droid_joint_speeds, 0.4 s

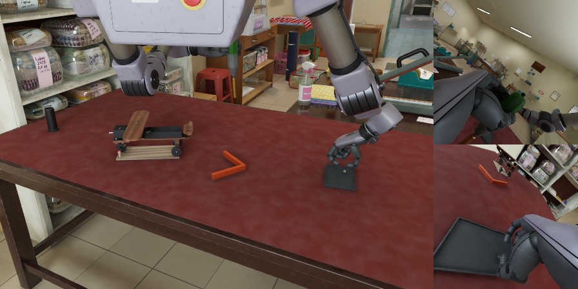R joints 16 27 55 66 -73 -94, 432 -414 785, 0 0 -100, 40 92 0, 12, tips 15 27 108, 23 65 109, 5 44 74, -11 40 66, -27 38 59. L joints 24 -4 89 90 -98 10, 459 -21 1163, -71 -70 -13, -67 72 -20, 27, tips 15 -25 124, 22 -67 126, 5 -67 125, -13 -67 122, -31 -62 110. Torso joints 593. Base. Camera -733 -234 1391, 88 20 -43, 21 -98 -1

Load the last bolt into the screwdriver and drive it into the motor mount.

[0.00, 0.00, 0.00, 0.00, 0.00, 0.00, 0.87, 0.000, 0.000, 0.000, 0.000, 0.000, 0.000, 0.000, 0.000, 0.000, 0.000, 0.000, 0.000, 0.000, 0.000, 0.000, 0.00, 0.00, 0.00, 0.00, 0.00, 0.00, 0.87, 0.000, 0.000, 0.000, 0.000, 0.000, 0.000, 0.000, 0.000, 0.000, 0.000, 0.002, 0.001, 0.000, 0.000, 0.000, 0.000, 0.000, 0.000, 0.000]
